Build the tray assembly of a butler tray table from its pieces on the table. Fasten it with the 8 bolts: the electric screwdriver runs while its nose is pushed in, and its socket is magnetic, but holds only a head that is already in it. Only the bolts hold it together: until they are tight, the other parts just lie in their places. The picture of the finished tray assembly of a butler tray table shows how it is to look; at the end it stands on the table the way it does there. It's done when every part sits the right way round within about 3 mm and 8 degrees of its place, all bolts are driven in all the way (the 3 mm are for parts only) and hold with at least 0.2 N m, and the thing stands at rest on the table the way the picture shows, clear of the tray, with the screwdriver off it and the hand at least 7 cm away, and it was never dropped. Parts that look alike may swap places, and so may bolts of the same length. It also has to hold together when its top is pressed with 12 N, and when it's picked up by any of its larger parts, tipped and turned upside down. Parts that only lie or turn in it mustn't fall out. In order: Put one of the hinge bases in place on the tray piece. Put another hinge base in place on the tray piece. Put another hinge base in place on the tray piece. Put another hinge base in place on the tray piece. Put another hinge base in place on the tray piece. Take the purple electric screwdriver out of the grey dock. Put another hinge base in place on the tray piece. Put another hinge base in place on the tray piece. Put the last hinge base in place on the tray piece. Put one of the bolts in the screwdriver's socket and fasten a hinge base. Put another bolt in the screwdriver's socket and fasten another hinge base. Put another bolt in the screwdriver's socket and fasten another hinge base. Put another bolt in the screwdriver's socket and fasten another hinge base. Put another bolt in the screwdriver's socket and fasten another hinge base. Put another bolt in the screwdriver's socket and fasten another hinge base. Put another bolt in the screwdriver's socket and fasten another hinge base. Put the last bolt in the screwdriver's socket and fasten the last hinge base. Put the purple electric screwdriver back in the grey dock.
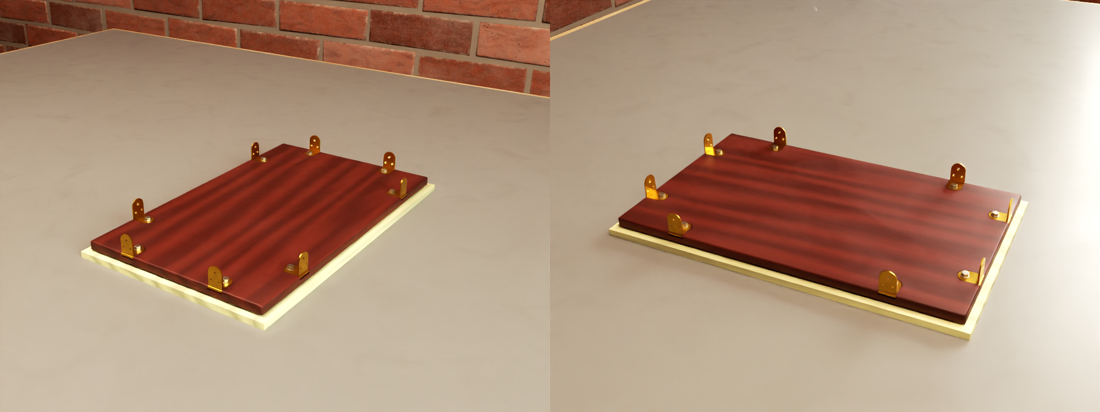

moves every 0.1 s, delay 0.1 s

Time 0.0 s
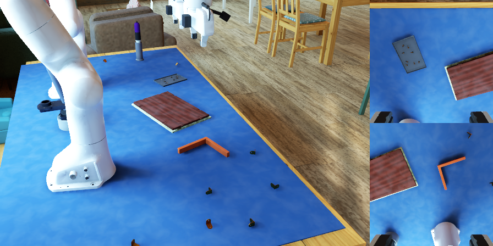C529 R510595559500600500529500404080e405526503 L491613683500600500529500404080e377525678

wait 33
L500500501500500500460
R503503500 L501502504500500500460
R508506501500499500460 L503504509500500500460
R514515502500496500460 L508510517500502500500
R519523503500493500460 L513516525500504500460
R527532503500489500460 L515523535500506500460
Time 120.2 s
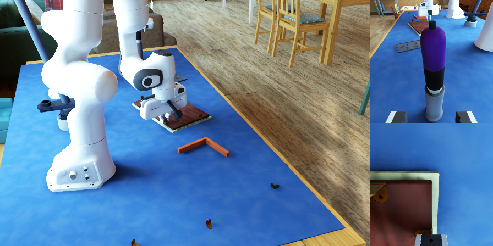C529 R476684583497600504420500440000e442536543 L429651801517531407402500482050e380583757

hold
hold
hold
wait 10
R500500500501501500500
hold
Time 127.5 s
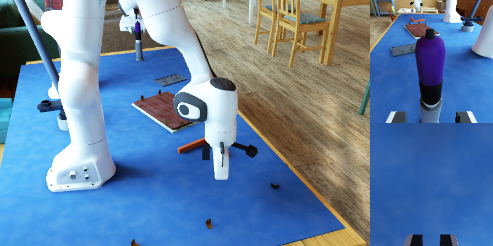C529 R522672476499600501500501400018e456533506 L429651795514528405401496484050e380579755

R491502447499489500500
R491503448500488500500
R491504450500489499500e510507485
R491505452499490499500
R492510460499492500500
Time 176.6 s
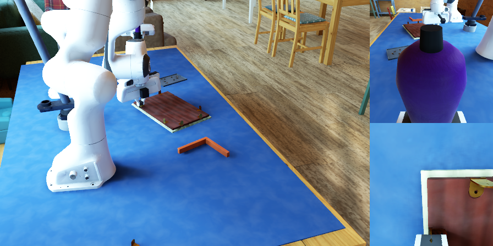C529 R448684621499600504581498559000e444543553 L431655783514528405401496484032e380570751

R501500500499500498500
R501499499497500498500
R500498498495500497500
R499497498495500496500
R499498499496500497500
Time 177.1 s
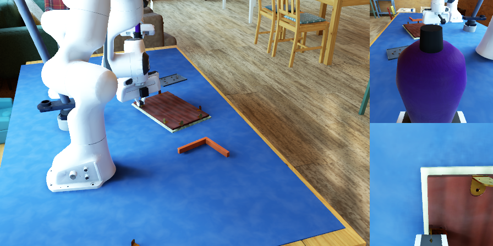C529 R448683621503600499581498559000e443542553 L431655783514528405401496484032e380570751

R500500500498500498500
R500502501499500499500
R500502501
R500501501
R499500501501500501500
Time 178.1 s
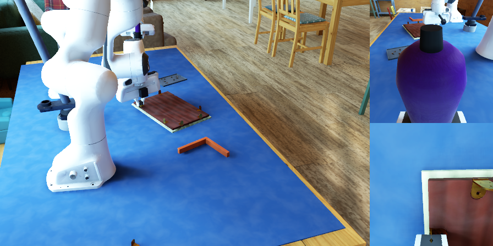C529 R448684621502600501581498559000e442542553 L431655783514528405401496484032e380570751

R501502499502500502500
hold
hold
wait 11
R499500500
R499498501
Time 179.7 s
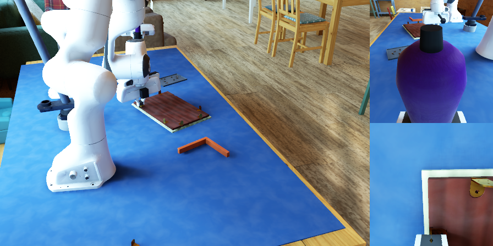C529 R448684621499600504581498559000e444543553 L431655783514528405401496484032e380570751

R499497501
R500496501
R500497500
hold
hold
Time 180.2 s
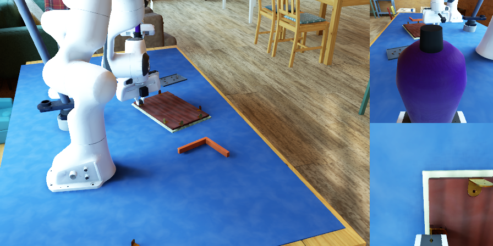C529 R448682622499600504581498559000e444542552 L431655783514528405401496484032e380570751

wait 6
R500500499499500499500
R500502499495500496500e488500505
R500503500493500494500
R500503500495500496500
R501502499
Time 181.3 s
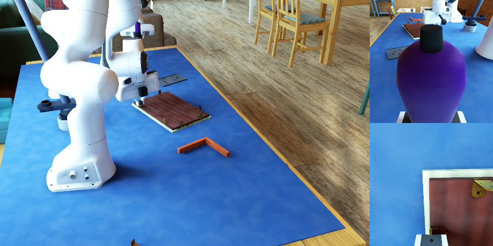C529 R448683621504600497581498559000e441542554 L431655783514528405401496484032e380570751

R500501500
R499501501501500500500
R499501501502500501500
R499500501503500502500
R500501500505500503500
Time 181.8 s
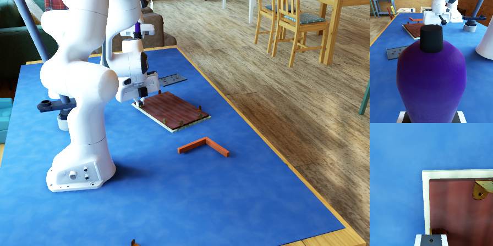C529 R448684621504600498581498559000e440542554 L431655783514528405401496484032e380570751

R501501499505500504500
R501501499503500503500
R502501500502500502500
hold
hold
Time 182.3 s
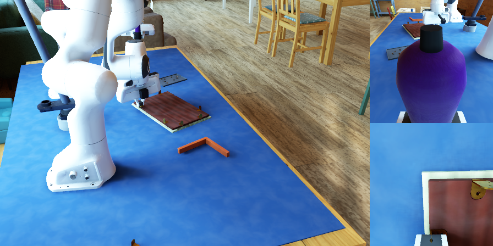C529 R448684621499600505581498559000e443543553 L431655783514528405401496484032e380570752

R501500499
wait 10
R502500499
R502500500
R503500501
hold
hold
hold
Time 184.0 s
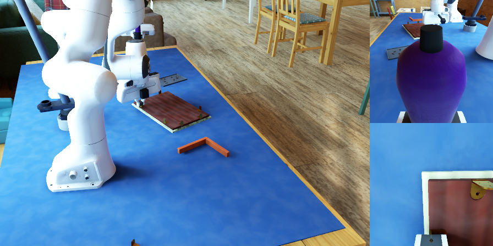C529 R448684622499600505581498559000e444543553 L431655783514528405401496484032e380570751

hold
hold
hold
hold
hold
hold
hold
hold
hold
hold
hold
hold
hold
R503500500
R503500501501500499500
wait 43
R502500501500501500514
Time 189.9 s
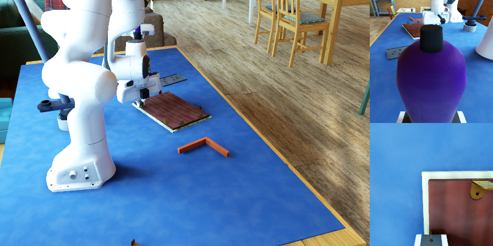C529 R449684622499600505581497559000e444543553 L431655783514528405401496484032e380570751

R502500501500501500509
R502500501500500500500
hold
hold
hold
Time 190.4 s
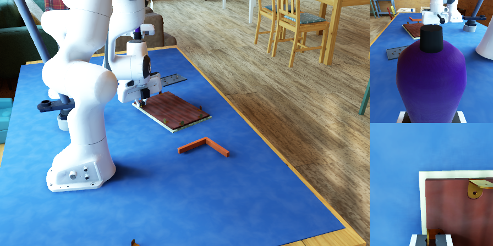C529 R449684622499600505581498558009e444543553 L431655783514528405401496484032e380570751

R500499500
R500495499
R501489498500500500509
R506479496500501500500
R511473491500502500500
R522474482500504500500
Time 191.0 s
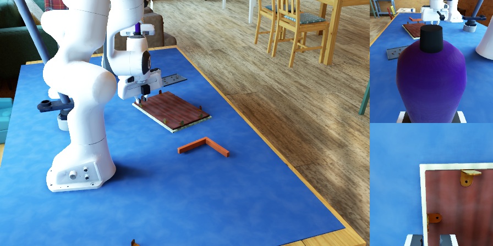C529 R451678620499600506582497558018e443540549 L431655783514528405401496484032e380570751

R531480471499506501500
R538488464499508501500
R540494462499508500500
R541498461499508500500
R541499462499508501500
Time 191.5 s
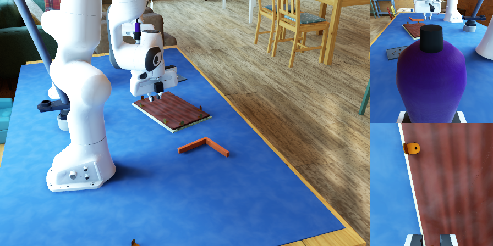C529 R469670604500600505588498548018e441532535 L431655783514528405401496484032e380570752

R542500461499508501500
R542501461499508500500
R543501462499508499500
R543500463499508500500
R541500462499508500500
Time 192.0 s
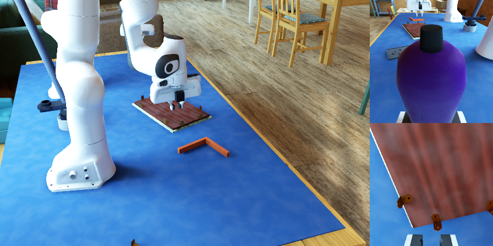C529 R489670585499600505593499536018e445531527 L431655783514528405401496484032e380570752

R539501462499508500500
R537502461499508500500
R535501459499508500500
R533500457499508500500
R532500455500507500500
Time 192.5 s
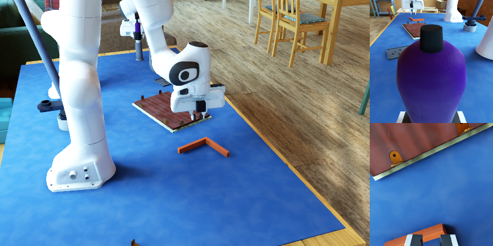C529 R511671561499600503598500520018e450531522 L431655783514528405401496484032e380570751

R530501452500507500500
R526502451499508499500
R520501449499508499500
R513500448499508500500
R507499446499508500500
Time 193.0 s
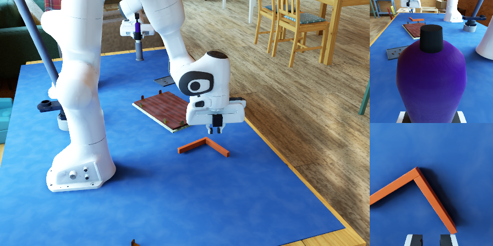C529 R524671534499600503600500506018e455532514 L431655783514528405401496484032e380570751

R503499446499508500500
R498499446499508500500
R491500447499508500500
R486500447499508500500
R482500448499508500500
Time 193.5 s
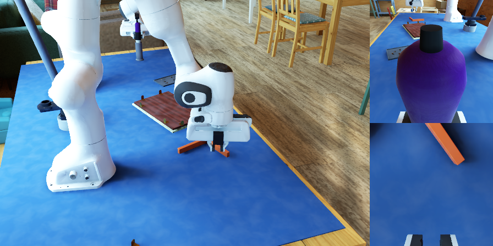C529 R523671505500600502600500492018e453531507 L431655783514528405401496484032e380570751

R478500449499508500500
R475501450499508500500
R473501451499507500500
R470503453500507501500
R469503455500508500500
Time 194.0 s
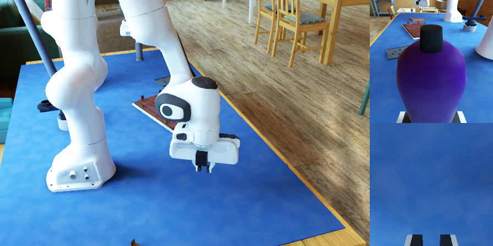C529 R509671478500600502598500478018e447529500 L431655783514528405401496484032e380570751

R468503457499508500500
R469501457499508501500
R470500456499508501500
R470500455499508500500
R468500455499508500500
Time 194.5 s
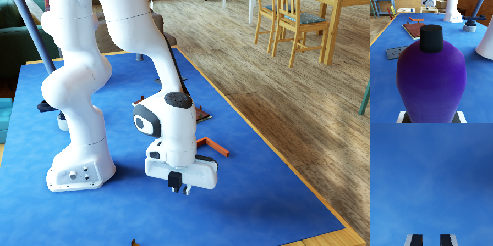C529 R492672455500600501593500464018e442528494 L431655783514528405401496484032e380570751

R467501455499508500500
R466502455499508501500
R468505456499508501500
R472507459499507500500
R477511467499505500500
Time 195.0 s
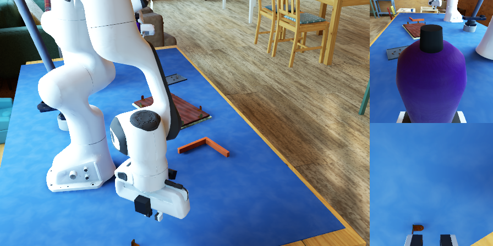C529 R476673434500600501588500452018e440530487 L431655783514528405401496484032e380570752

R482516476499504501500
R490518487
R496516496
R499511500
R500506500
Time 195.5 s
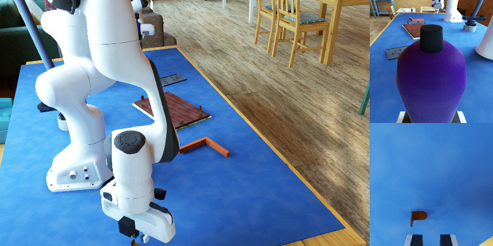C529 R468681423500600500585500447018e446535477 L431655783514528405401496484032e380570752

R500502499
hold
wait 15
R500501500
R501505501
R501508501500499500500
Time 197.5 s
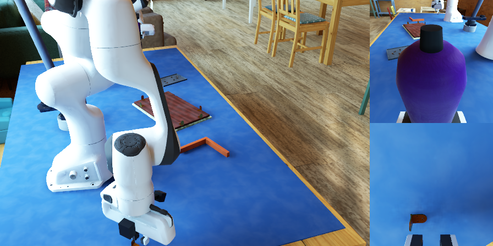C529 R468682423500600500585500447018e447536476 L431655783514528405401496484032e380570751

R500508501
R499507500
R499505501
R497504502
R496503503
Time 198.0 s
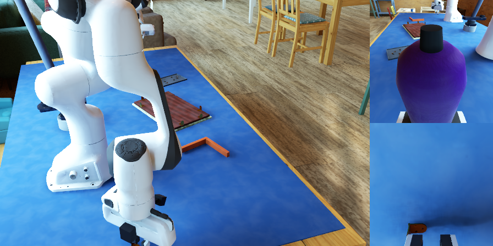C529 R468686423500600500585500448018e449538473 L431655783514528405401496484032e380570752

R496502503
R497502502
R497502501
R496502502
R495501503
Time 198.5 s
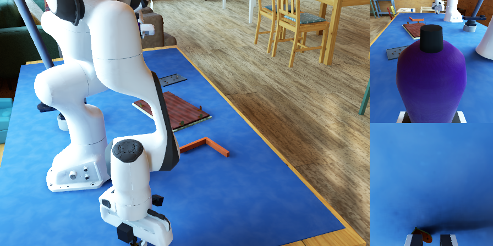C529 R466687424500600500585500448018e449538471 L431655783514528405401496484032e380570751

R494501504
R494501504
R494501503
R495500503
R496500502
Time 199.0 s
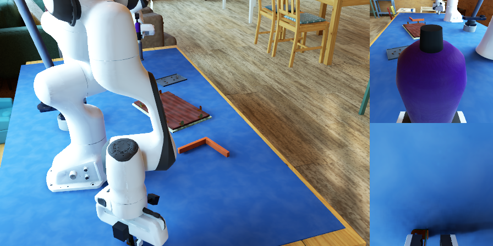C529 R463687426500600500585500448018e447538471 L431655783514528405401496484032e380570751

R497500501
hold
hold
R500500500500500500482
hold
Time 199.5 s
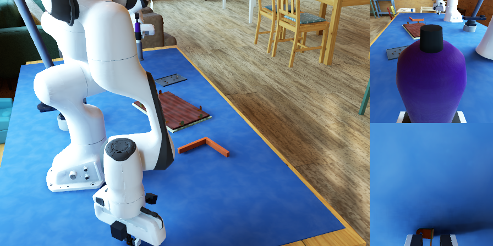C529 R462687427500600500585500448018e446538471 L431655783514528405401496484032e380570751

hold
hold
hold
hold
hold
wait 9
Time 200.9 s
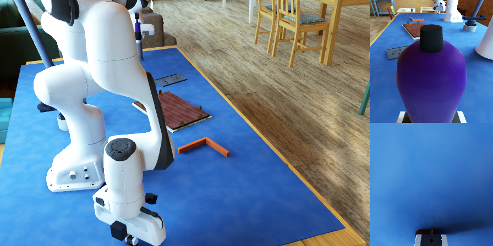C529 R462687427500600500585500448000e446538471 L431655783514528405401496484032e380570751

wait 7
R500498500
R500492500
R503483502500499500500
R507474505
R516472514500497500500
R526475527500495499500
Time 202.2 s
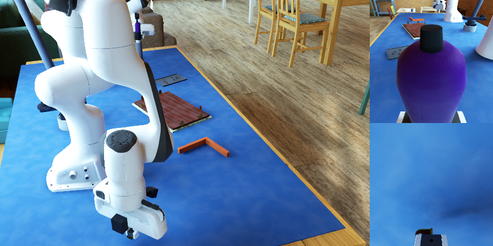C529 R463681428500600500586500449000e444533478 L431655783514528405401496484032e380570751

R534483536500493499500
R537491538499493500500
R538496539500493500500
R539497539500493499500
R539497539500493499500
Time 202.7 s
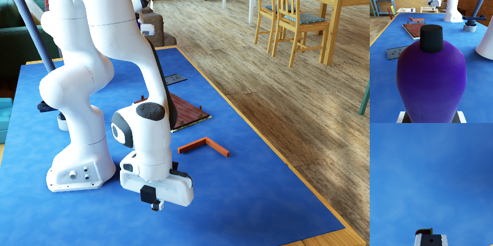C529 R480673445500600499591499459000e439528491 L431655783514528405401496484032e380570751

R538499539500492500500
R538500539500492499500
R539501539500493499500
R540501539500493499500
R539500540500492499500
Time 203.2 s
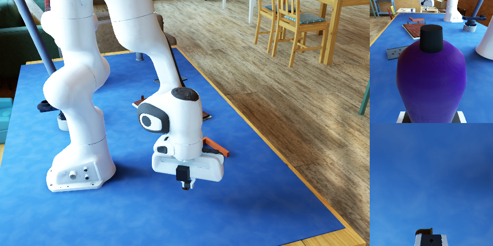C529 R501672466501600498596498471000e445529496 L431655783514528405401496484032e380570751

R538500540499492499500
R537500540499493500500
R536501541500493500500
R535500545500493499500
R532500547500493499500
